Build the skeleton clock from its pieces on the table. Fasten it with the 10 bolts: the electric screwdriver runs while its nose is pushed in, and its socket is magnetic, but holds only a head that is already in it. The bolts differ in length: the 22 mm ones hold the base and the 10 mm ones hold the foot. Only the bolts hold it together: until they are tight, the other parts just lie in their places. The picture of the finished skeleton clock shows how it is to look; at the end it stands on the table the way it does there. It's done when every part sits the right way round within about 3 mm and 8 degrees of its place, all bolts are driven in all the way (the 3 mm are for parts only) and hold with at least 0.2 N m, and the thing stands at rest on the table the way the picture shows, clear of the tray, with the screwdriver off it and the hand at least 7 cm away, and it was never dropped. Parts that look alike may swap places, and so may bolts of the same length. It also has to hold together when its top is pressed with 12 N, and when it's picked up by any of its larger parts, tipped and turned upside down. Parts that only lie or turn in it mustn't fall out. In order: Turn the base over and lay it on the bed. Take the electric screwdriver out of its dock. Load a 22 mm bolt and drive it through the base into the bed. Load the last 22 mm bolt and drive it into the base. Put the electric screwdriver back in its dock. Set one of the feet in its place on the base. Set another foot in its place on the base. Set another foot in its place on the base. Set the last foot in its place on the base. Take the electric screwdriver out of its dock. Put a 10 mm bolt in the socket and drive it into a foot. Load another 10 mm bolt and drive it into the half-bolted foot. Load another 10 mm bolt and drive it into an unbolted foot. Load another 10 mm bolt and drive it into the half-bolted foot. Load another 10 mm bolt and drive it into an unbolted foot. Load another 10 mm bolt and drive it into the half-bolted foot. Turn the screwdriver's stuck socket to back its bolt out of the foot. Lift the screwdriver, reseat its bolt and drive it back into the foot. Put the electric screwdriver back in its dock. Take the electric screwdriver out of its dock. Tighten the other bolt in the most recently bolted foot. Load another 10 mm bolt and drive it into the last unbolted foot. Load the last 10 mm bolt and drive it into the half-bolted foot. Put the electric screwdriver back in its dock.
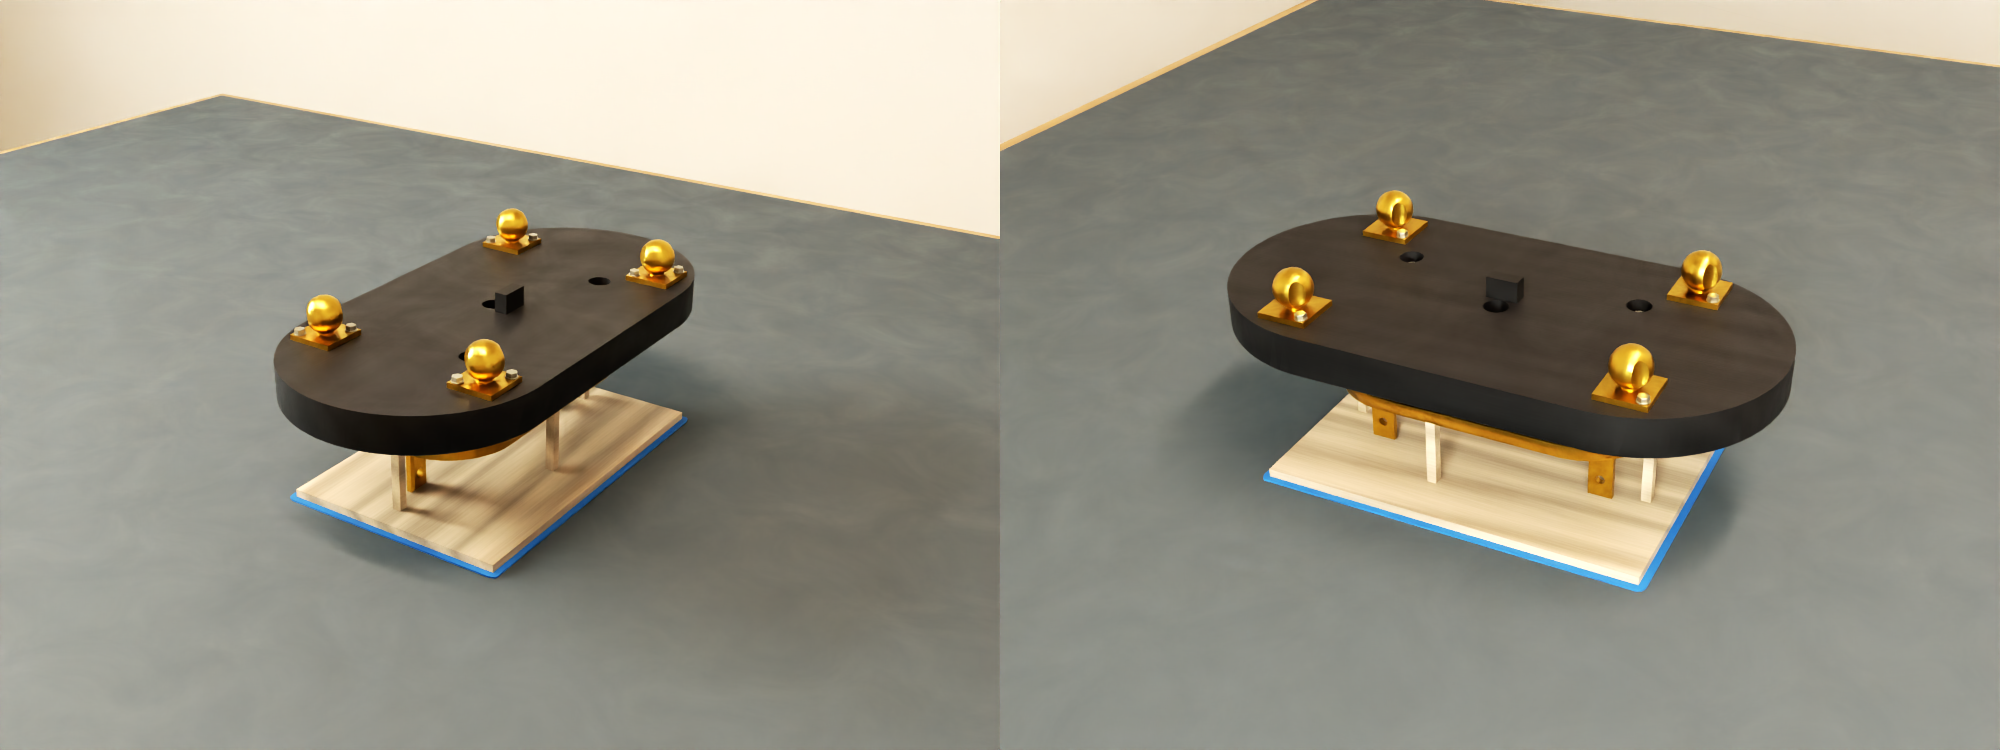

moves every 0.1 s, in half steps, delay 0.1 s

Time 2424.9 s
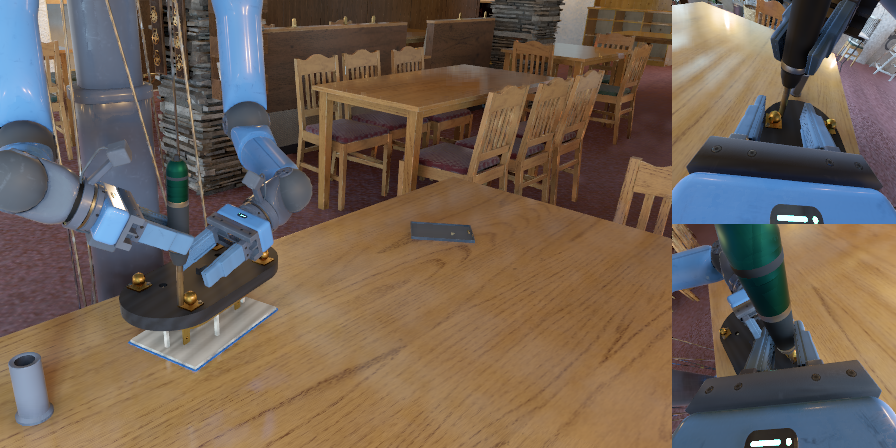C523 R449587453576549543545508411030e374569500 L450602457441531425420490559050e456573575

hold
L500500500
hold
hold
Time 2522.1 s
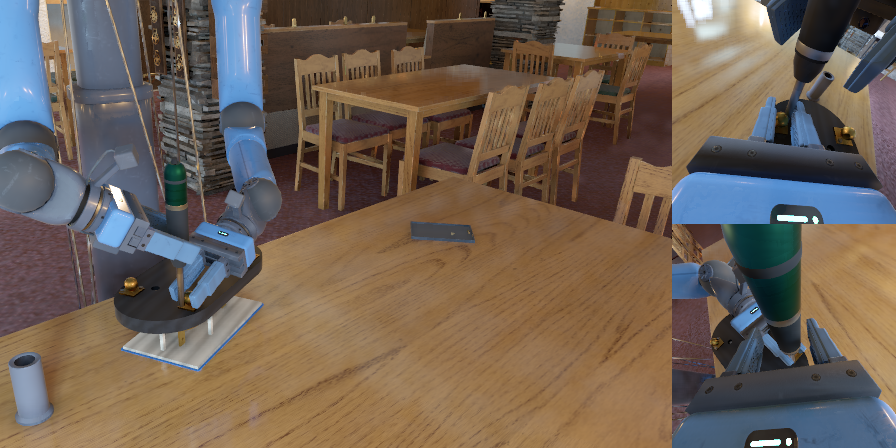C523 R450589453574552542545509411061e375569501 L448610450459536416409487539025e454573576

hold
hold
hold
hold
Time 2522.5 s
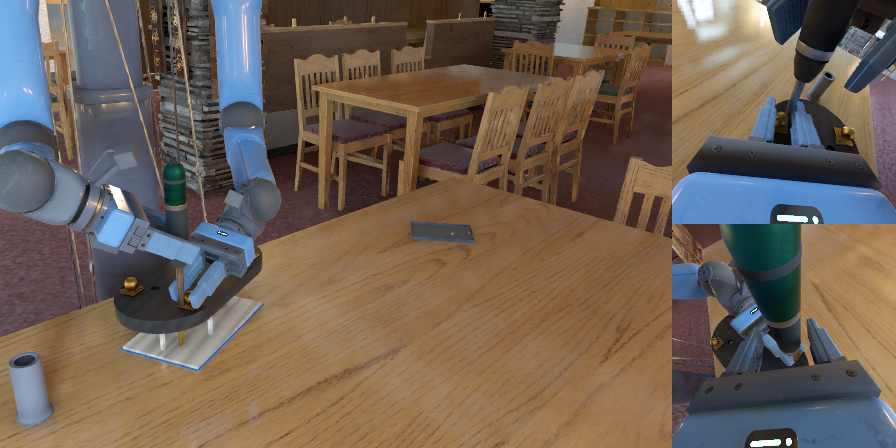C523 R450589453574552542545509411061e375569501 L448610450460536416408487538025e454573576

hold
hold
hold
hold
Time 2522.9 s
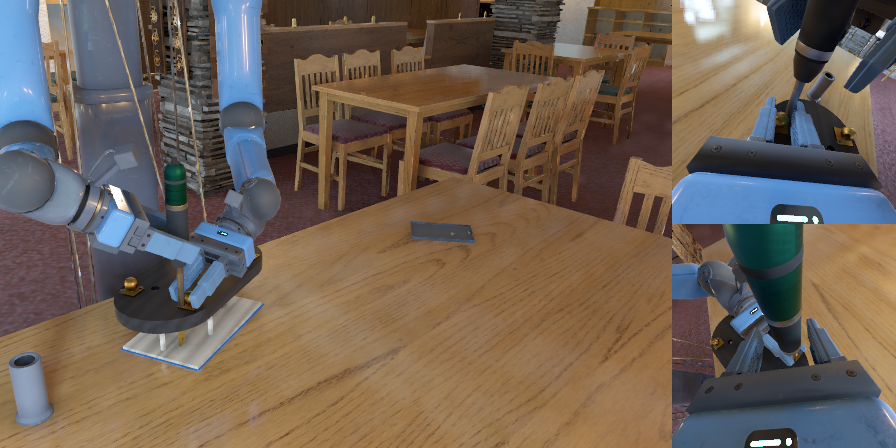C523 R450589453574552542545509411061e375569501 L448610450460536416408487538025e454573576

hold
hold
hold
hold
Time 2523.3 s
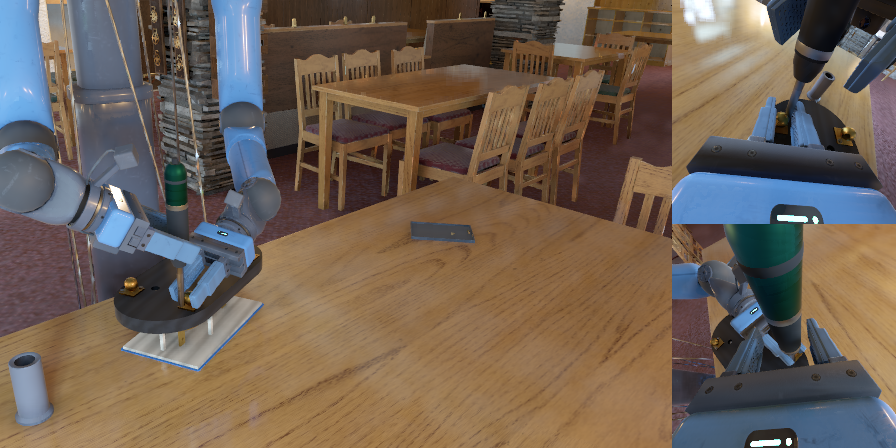C523 R450589453574552542545509411061e375569501 L448610450460536416408487538025e454573576

hold
hold
hold
hold
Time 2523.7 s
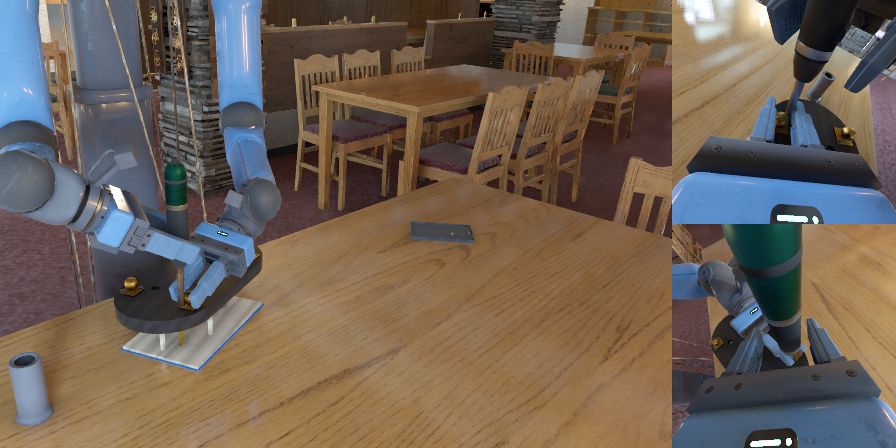C523 R450589453574552542545509411061e375569501 L448610450460536416409487538025e454573576

hold
hold
hold
hold
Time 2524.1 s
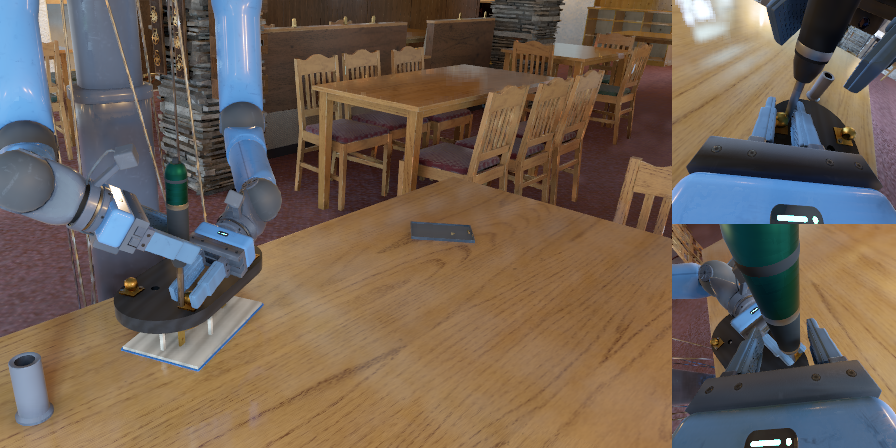C523 R450589453574552542545509411061e375569501 L448610450460536416408487538024e454573576

hold
hold
hold
hold
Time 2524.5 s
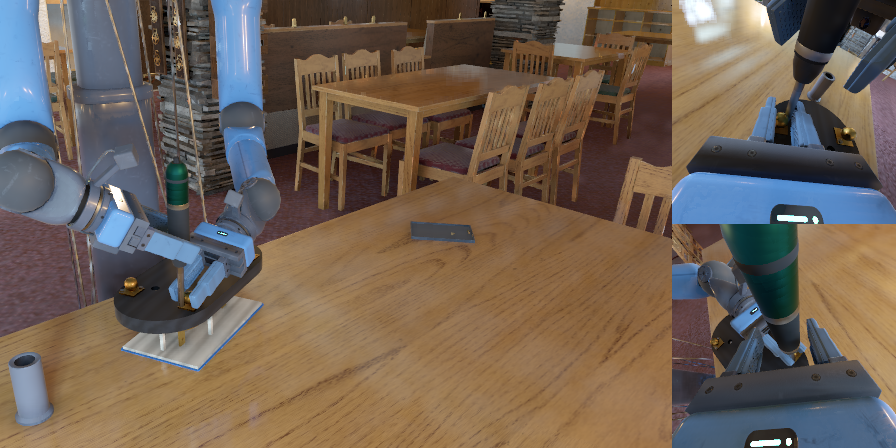C523 R450589453574552542545509411061e375569501 L448610450460536416408488538025e454573576

hold
hold
hold
hold
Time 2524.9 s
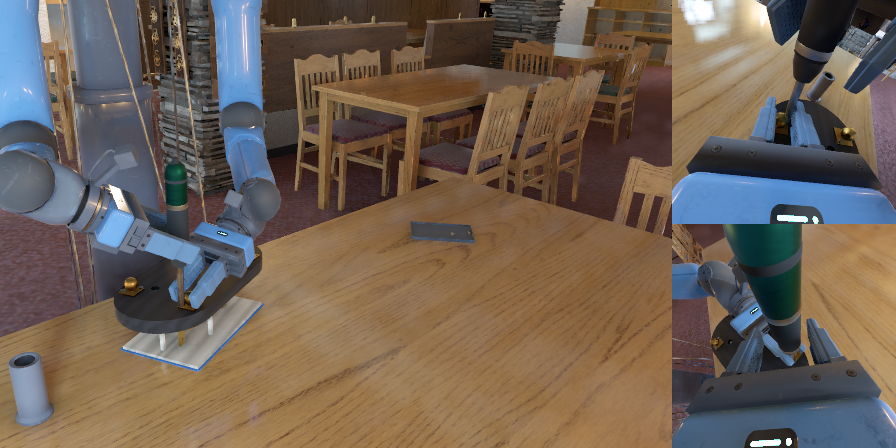C523 R450589453574552542545509411061e375569501 L448610450460536416408488538025e454573576

hold
hold
hold
hold
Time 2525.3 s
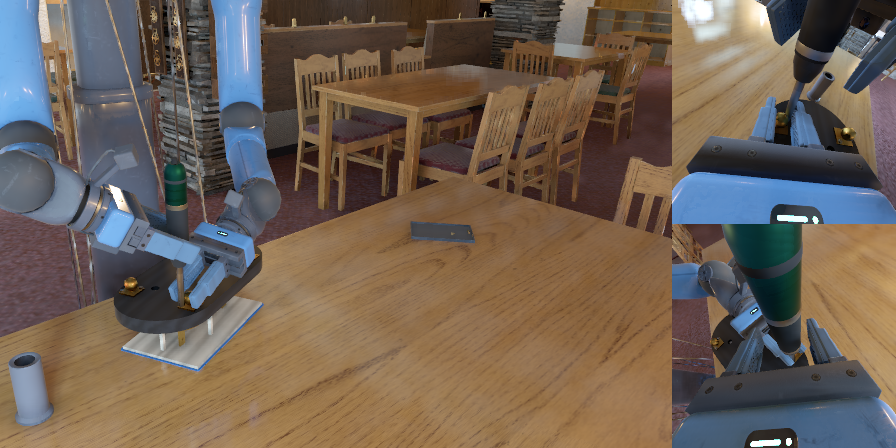C523 R450589453574552542545509411061e375569501 L448610450460536416408487538024e454573576

hold
hold
hold
hold
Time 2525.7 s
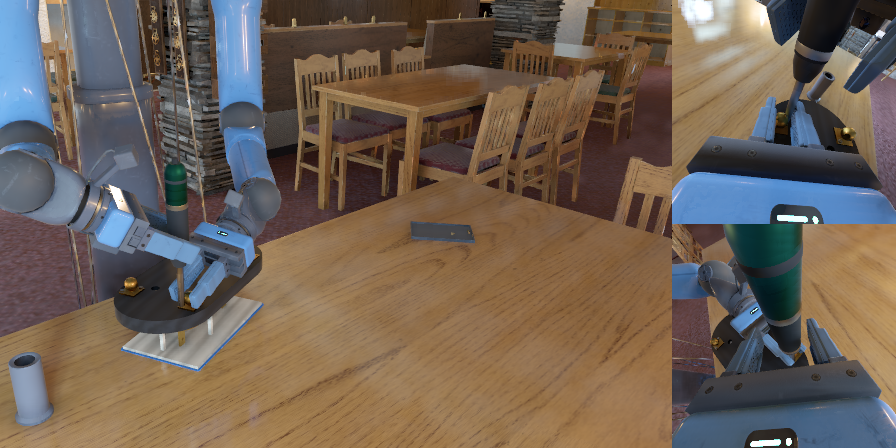C523 R450589453574552542545509411061e375569501 L448610450460536416408488538025e454573576

hold
hold
hold
hold
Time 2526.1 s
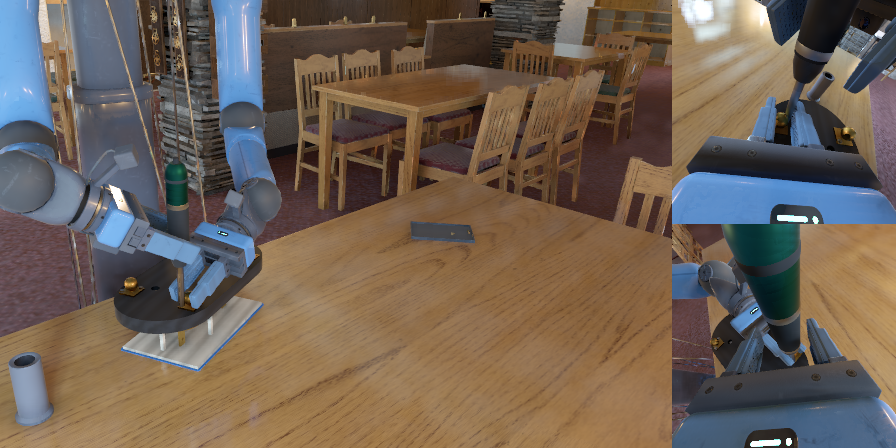C523 R450589453574552542545509411061e375569501 L448610450460536416408487538025e454573576

hold
hold
hold
hold
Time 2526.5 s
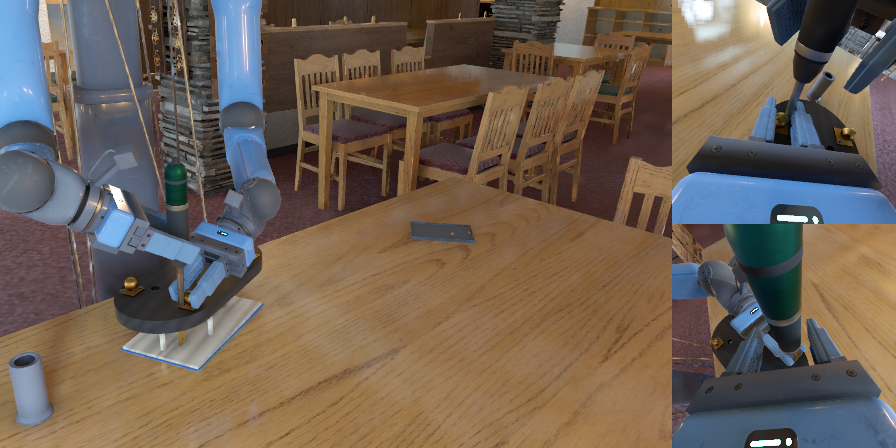C523 R450589453574552542545509411061e375569501 L448610450460536416408488538025e454573576

hold
hold
hold
hold
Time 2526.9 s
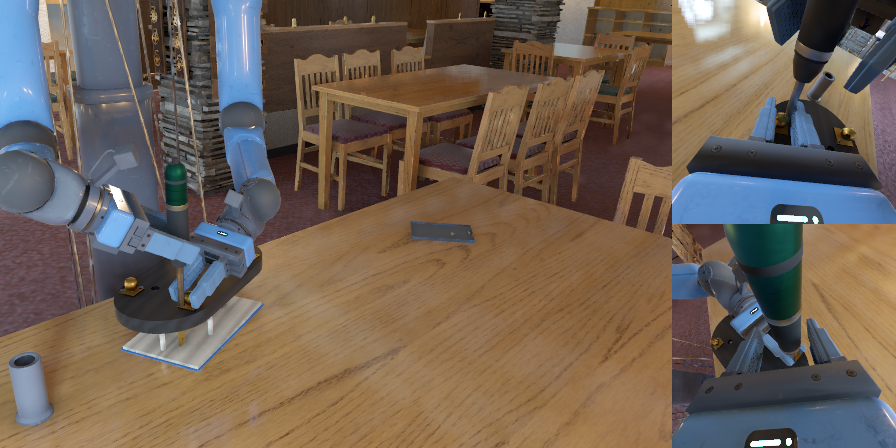C523 R450589453574552542545509411061e375569501 L448610450460536416408488538025e454573576

L500496502501498506515
L500496502501496504505
hold
hold
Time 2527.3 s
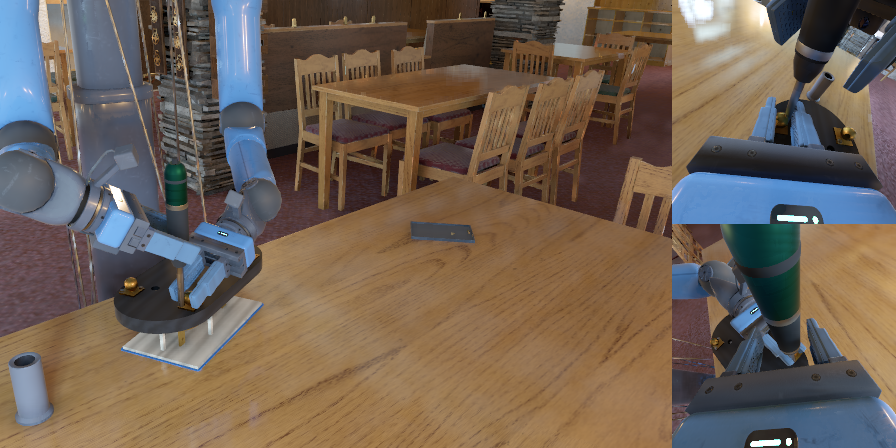C523 R450589453574552542545509411061e375569501 L448610450460536416408487538025e454573576

L500498502
hold
L500502500502500502510
hold
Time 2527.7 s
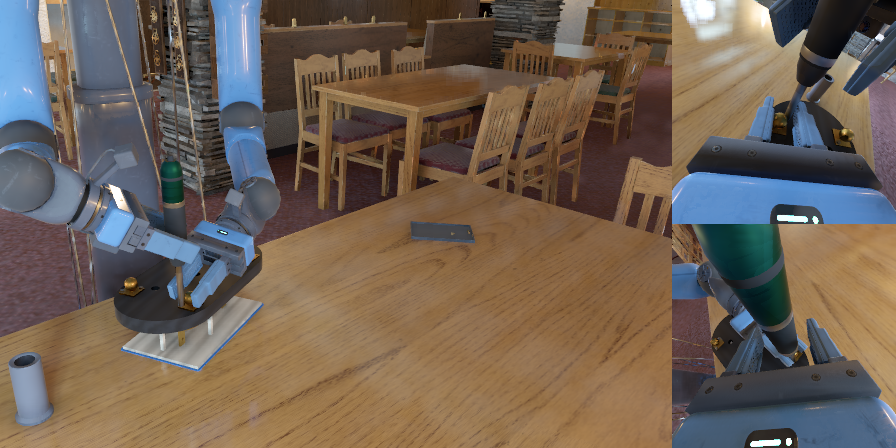C523 R450589453574552542545509411061e375569501 L448609450461536415408486537030e454573576

hold
hold
hold
hold
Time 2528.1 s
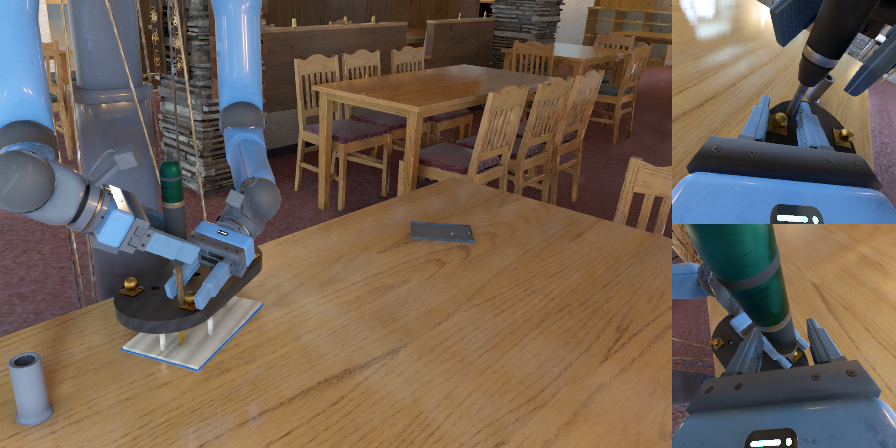C523 R450589453574552542545509411061e375569501 L448609450460536416408485537040e454573576

hold
L503496506
L506494513
L509492517
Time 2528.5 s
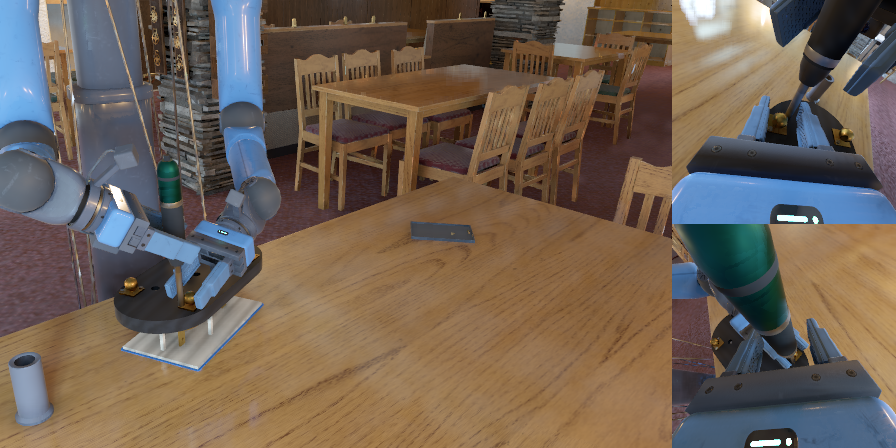C523 R450589453574552542545509411061e375569501 L448609451460536416408485537040e454573576

L509494517500500500505
L508492515
L506492515
L509488517
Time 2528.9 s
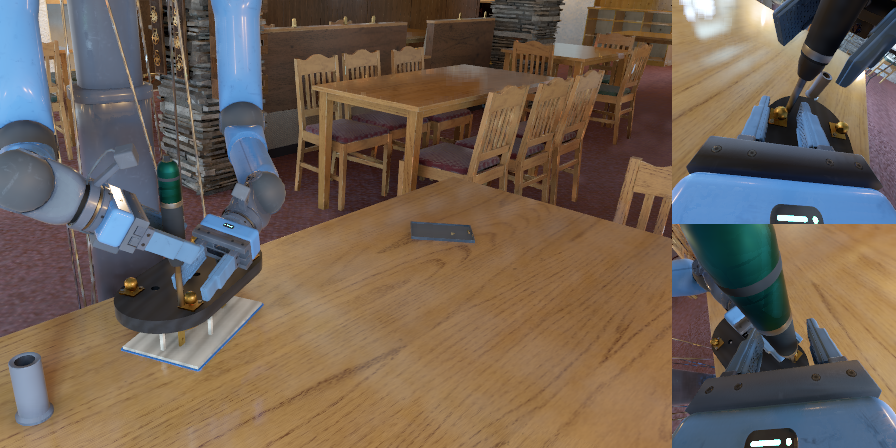C523 R450589453574552542545509411061e375569501 L450608454460536416408485537040e453574580

L509486521500500500508
L510484523
L510484523
L506490513
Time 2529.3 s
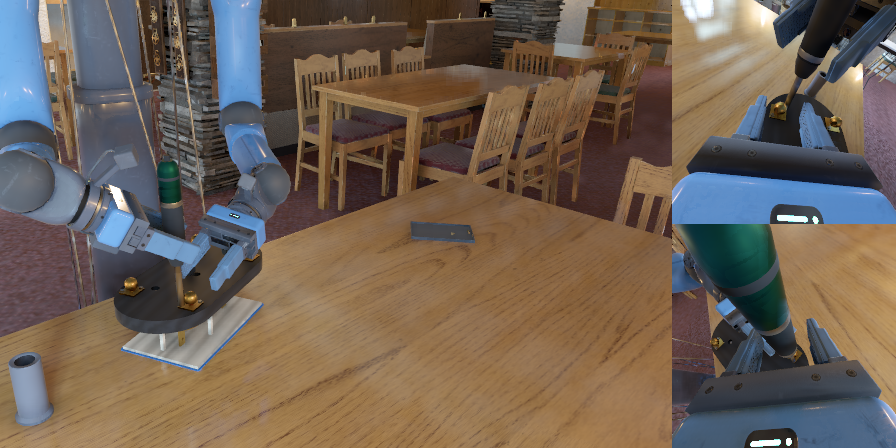C523 R450589453574552542545509411061e375569501 L452605459460536416408485537048e452574584

L503496504
hold
hold
hold
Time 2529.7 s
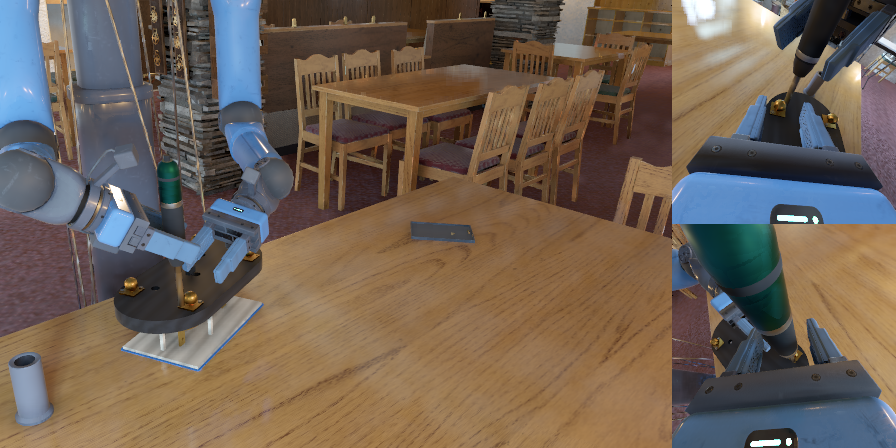C523 R450589453574552542545509411061e375569501 L452604460460536416408485537048e452574585

hold
hold
hold
hold
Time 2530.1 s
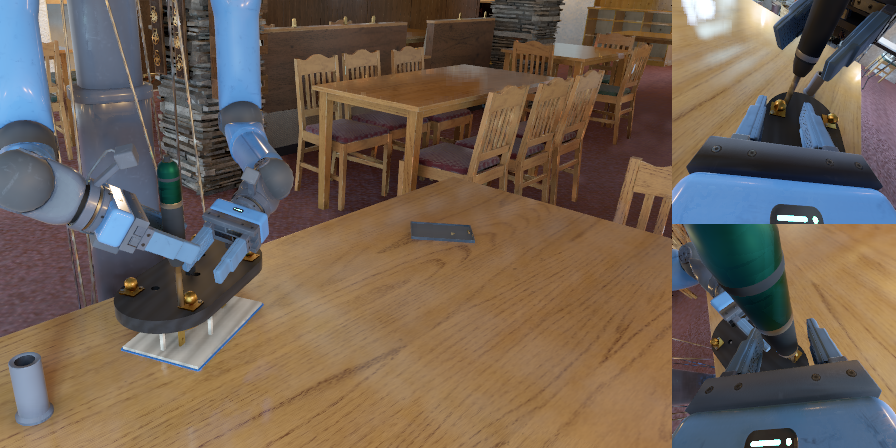C523 R450589453574552542545509411061e375569501 L452604460460536416408485537048e452574585

hold
hold
hold
hold
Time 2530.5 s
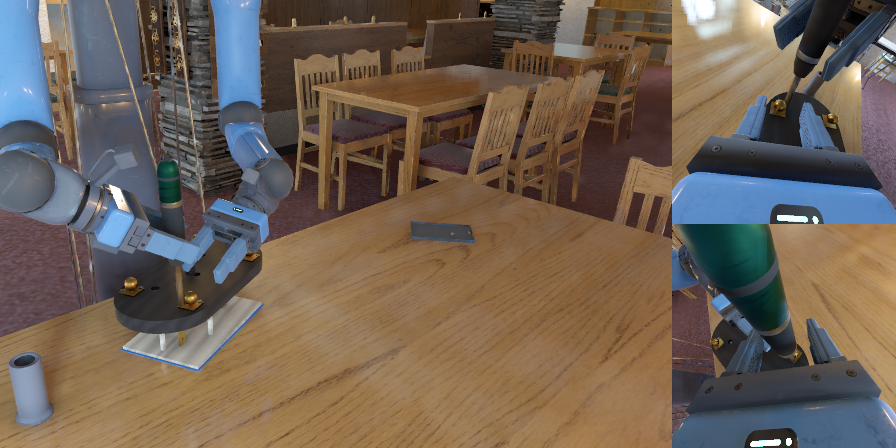C523 R450589453574552542545509411061e375569501 L452604460460536416408485537048e452574585

hold
hold
hold
hold
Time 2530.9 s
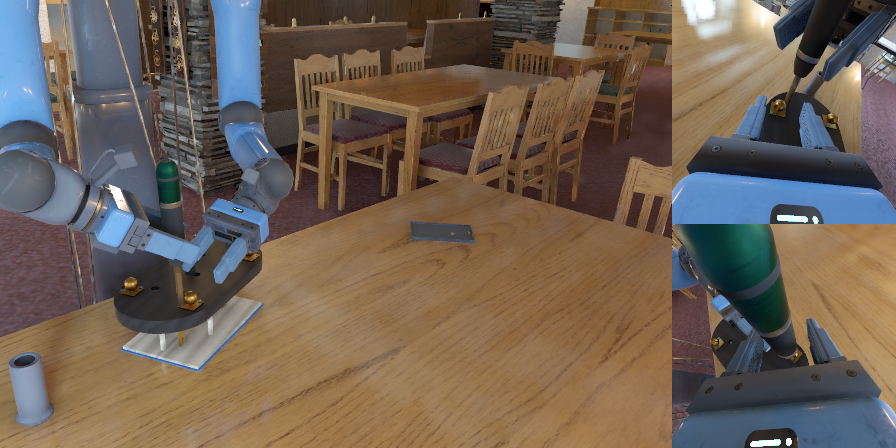C523 R450589453574552542545509411061e375569501 L452604460460536416408485537048e452574585

hold
hold
hold
hold
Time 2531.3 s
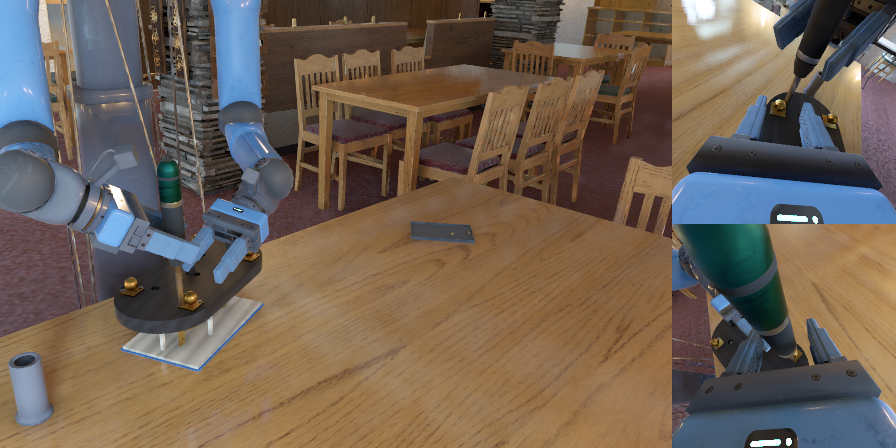C523 R450589453574552542545509411061e375569501 L452604460460536416408485537048e452574585

hold
hold
hold
hold
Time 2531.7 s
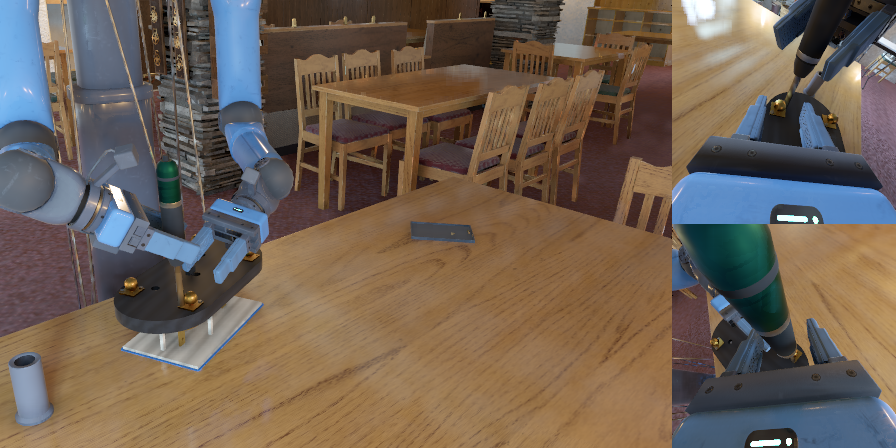C523 R450589453574552542545509411061e375569501 L452604460460536416408485537048e452574585

hold
hold
hold
hold
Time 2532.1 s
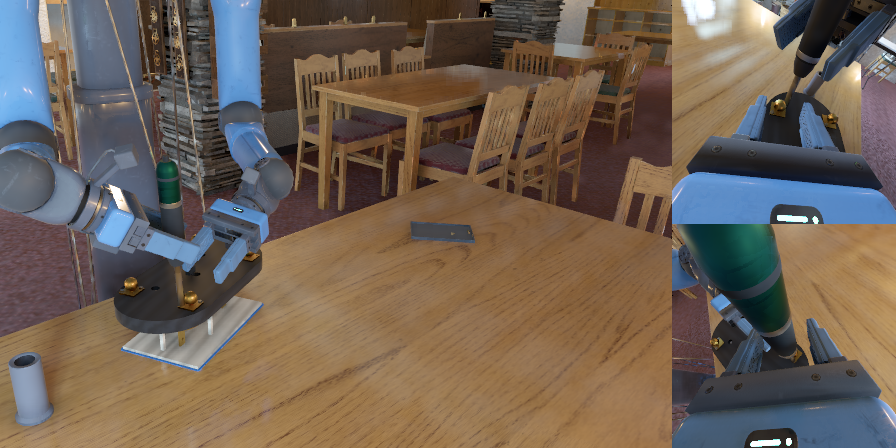C523 R450589453574552542545509411061e375569501 L452604460460536416408485537048e452574585

hold
hold
hold
hold
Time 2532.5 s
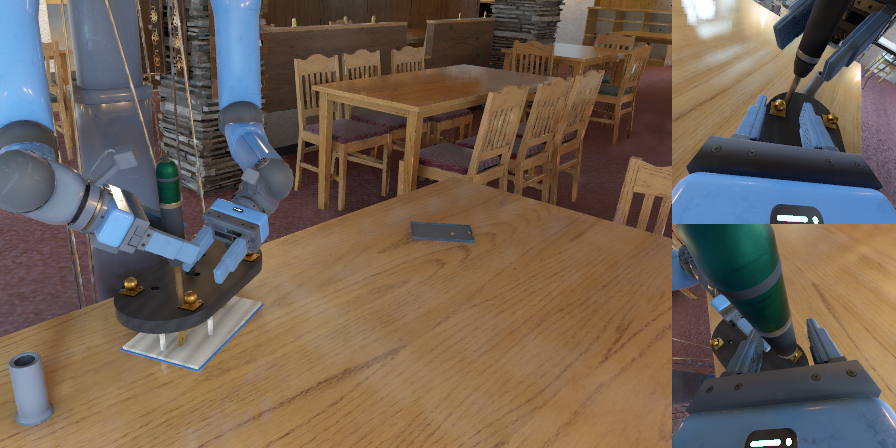C523 R450589453574552542545509411061e375569501 L452604460460536416408485537048e452574585

hold
hold
hold
hold
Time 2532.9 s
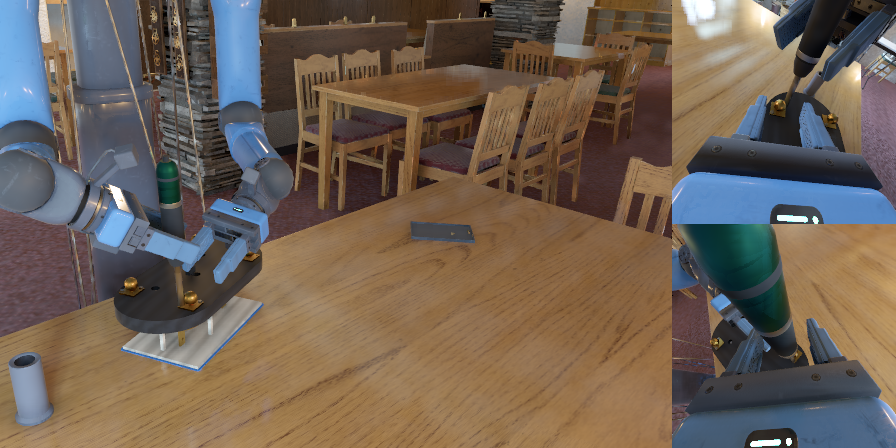C523 R450589453574552542545509411061e375569501 L452604460460536416408485537048e452574585

hold
hold
hold
hold
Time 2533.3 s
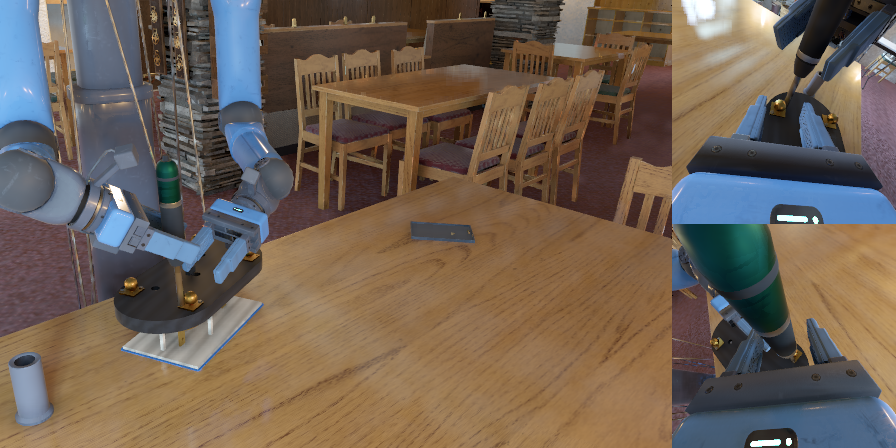C523 R450589453574552542545509411061e375569501 L452604460460536416408485537048e452574585

hold
hold
hold
hold
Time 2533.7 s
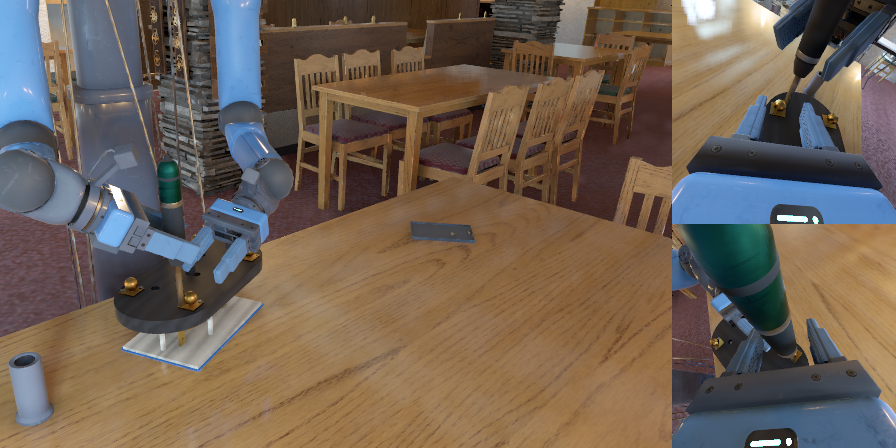C523 R450589453574552542545509411061e375569501 L452604460460536416408485537048e452574585

hold
hold
hold
hold
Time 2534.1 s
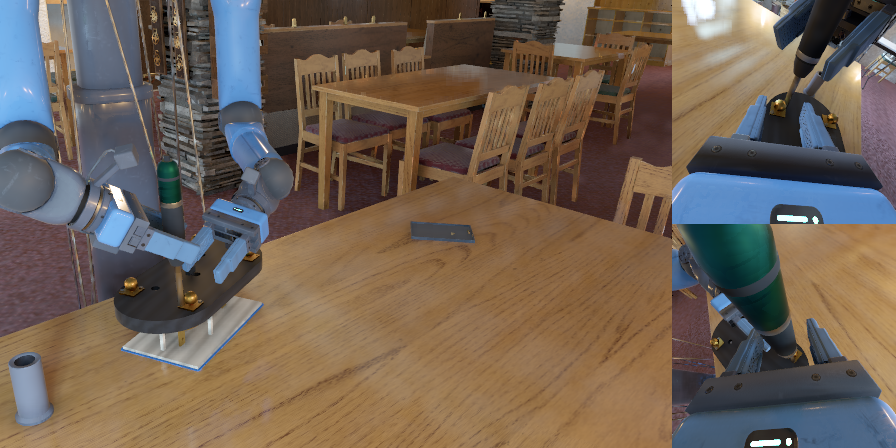C523 R450589453574552542545509411061e375569501 L452604460460536416408485537048e452574585

hold
hold
hold
hold
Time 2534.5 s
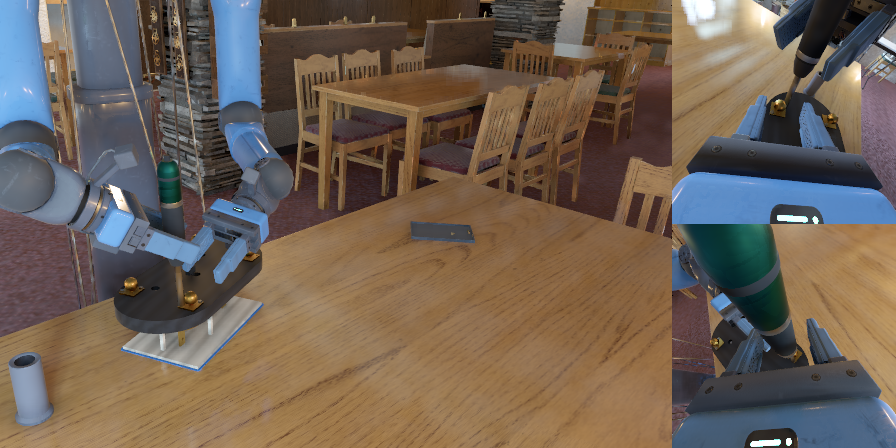C523 R450589453574552542545509411061e375569501 L452604460460536416408485537048e452574585

hold
hold
hold
hold
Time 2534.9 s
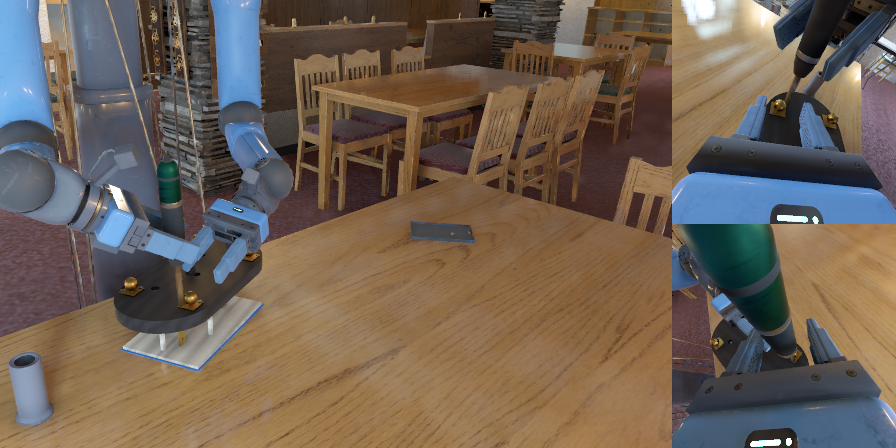C523 R450589453574552542545509411061e375569501 L452604460460536416408485537048e452574585

hold
hold
hold
hold
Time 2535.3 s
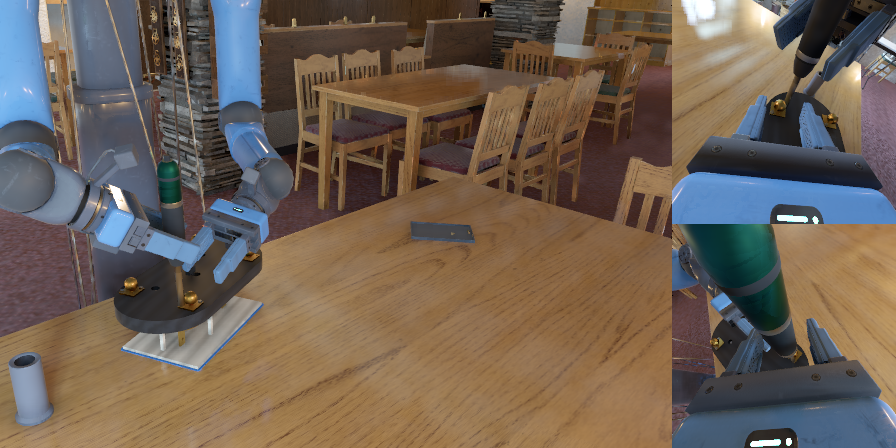C523 R450589453574552542545509411061e375569501 L452604460460536416408485537048e452574585

hold
hold
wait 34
L498500500500500500496
R498500500500500498500 L495498495498500498500
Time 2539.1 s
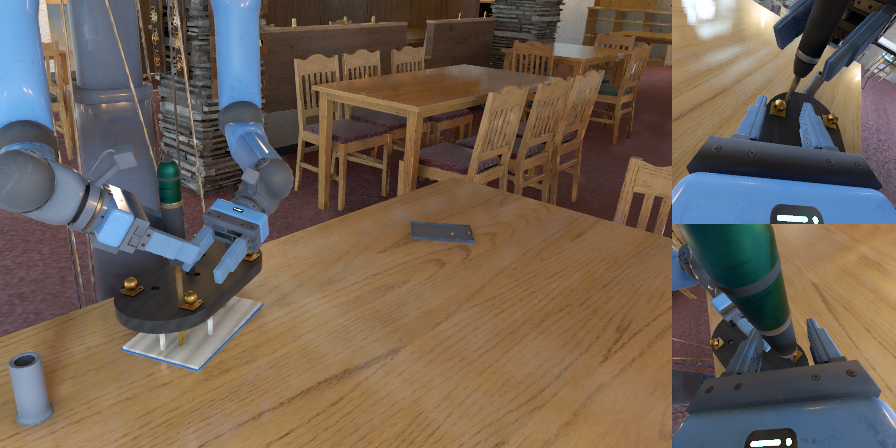C523 R450589453574552542545509411061e375569501 L452604460460536416408485537048e452574585

R498498500501500496500 L490498487497502494492
R496498501501500494500 L485498480497504492500
R494500501499500494500 L481498479495506493488
R494500499499500494500 L481498479495504493500
